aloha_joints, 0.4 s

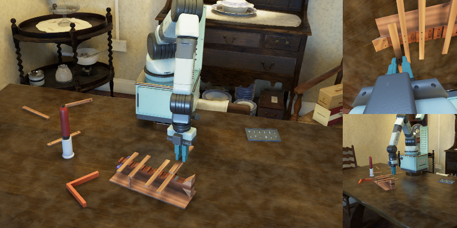R joints -30 43 -12 112 24 26 14, 422 145 127, 2 5 -100, -24 -97 -6, 16. Camera 1684 339 1072, -84 -16 -51, -21 98 4
[-0.530, 0.750, -0.202, 1.951, 0.423, 0.455, 0.243, 0.17]

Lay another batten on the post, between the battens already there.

[-0.345, 0.838, -0.150, 1.894, 0.423, 0.419, 0.107, 0.00]
